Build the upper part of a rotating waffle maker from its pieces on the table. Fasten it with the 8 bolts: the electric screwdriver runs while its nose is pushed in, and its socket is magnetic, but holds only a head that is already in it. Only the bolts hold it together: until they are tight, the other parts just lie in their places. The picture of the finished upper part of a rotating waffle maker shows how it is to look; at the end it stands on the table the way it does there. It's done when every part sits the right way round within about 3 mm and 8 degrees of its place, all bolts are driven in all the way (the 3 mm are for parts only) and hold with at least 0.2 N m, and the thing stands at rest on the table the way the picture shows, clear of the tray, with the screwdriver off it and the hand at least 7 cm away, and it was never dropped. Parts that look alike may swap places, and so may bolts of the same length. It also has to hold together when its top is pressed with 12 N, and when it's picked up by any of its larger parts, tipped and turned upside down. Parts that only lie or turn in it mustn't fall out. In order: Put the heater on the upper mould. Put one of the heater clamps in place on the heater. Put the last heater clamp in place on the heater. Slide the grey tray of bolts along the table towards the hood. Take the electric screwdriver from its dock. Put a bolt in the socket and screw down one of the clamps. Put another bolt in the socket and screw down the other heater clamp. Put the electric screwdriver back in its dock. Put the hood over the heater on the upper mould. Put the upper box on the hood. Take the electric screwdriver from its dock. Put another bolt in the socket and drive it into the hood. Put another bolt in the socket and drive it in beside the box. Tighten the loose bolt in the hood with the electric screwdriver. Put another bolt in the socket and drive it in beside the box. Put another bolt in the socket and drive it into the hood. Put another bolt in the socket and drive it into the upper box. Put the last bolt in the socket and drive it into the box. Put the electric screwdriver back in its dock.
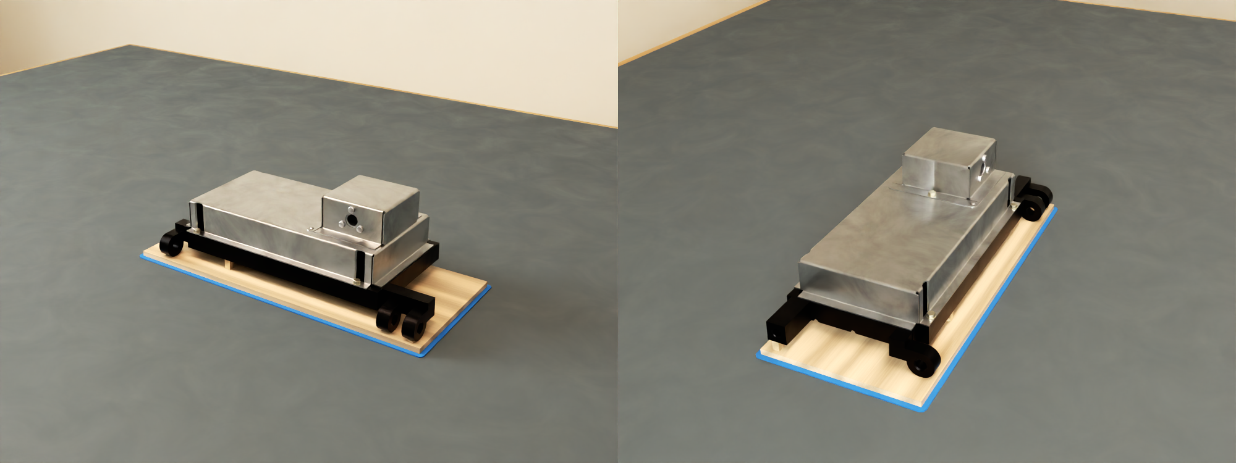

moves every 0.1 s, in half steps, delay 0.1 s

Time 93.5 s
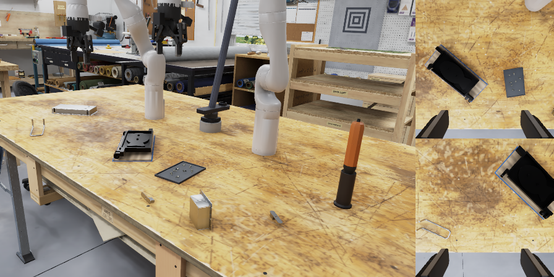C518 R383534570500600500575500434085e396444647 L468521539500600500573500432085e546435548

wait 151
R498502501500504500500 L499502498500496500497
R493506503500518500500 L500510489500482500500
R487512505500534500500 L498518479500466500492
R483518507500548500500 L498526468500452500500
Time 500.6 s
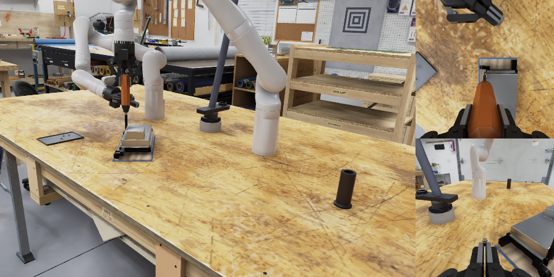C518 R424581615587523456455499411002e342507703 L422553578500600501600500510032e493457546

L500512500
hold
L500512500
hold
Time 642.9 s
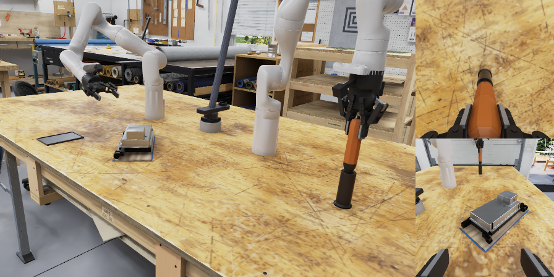C518 R398573606571539442437499423085e353489709 L597558457500600499456500590032e567441520

hold
hold
hold
L500500500501498502528
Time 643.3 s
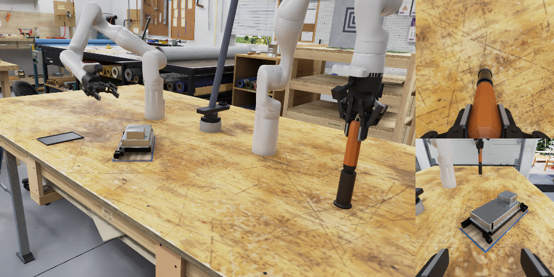C518 R398573606571539442437499423085e353489709 L597559457500600499456501590032e567441520

hold
hold
hold
hold
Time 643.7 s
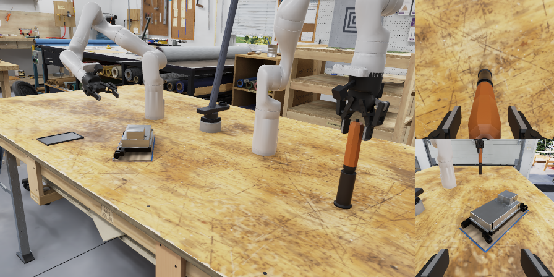C518 R398573606571539442437499423085e353489709 L597559457500600500455500590060e567441520

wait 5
L500496500500502500504
L500482500
L500464500498500501514
L499442498
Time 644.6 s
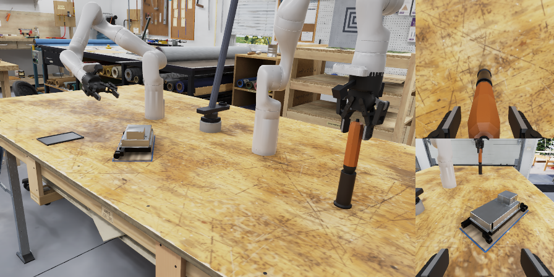C518 R398573606571539442437499423085e353489709 L597557457500600500456500590060e567441520

L500430500500500500522
L499426498
L500438500502500499516
L500454500
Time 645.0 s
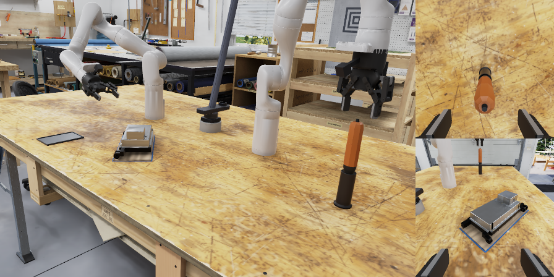C518 R398573606571539442437499423085e353489709 L596542457500600499456501590085e566438527

L500470500
hold
L500496500
hold
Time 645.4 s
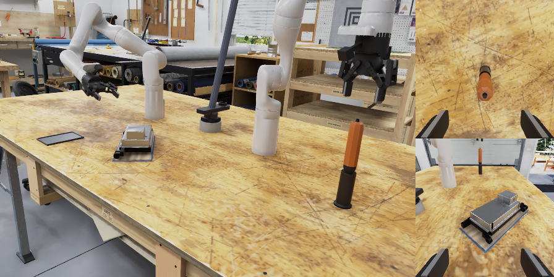C518 R398573606571539442437499423085e353489709 L596536457500600499456501590085e566438528

hold
hold
hold
hold
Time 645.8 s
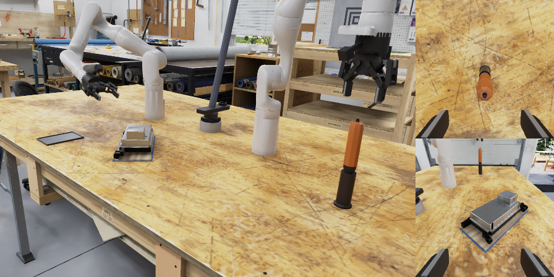C518 R398573606571539442437499423085e353489709 L596536457500600499456501590085e566438528

hold
hold
hold
hold
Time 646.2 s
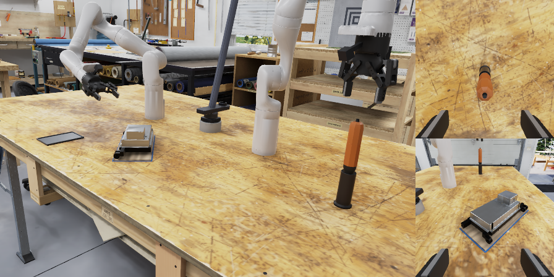C518 R398573606571539442437499423085e353489709 L596536457500600499456500590085e566438527

done
